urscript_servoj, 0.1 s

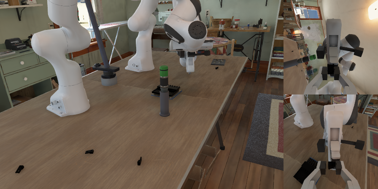R joints -23 29 53 119 53 55 -126, 512 28 1003, -37 82 -44, 91 42 1, 19. L joints 6 28 11 142 132 105 -86, 514 50 986, 38 -82 44, -19 39 90, 12. Camera 875 -1063 1251, -47 79 -39, 87 49 -6
servoj([-0.3964, 0.5052, 0.9306, 2.0725, 0.9312, 0.9545, -2.1947]) # right
rq_move(195) # right
servoj([0.0972, 0.4818, 0.1975, 2.4811, 2.3036, 1.8395, -1.4970]) # left
rq_move(215) # left

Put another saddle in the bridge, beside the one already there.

rq_move(227) # right
rq_move(231) # left
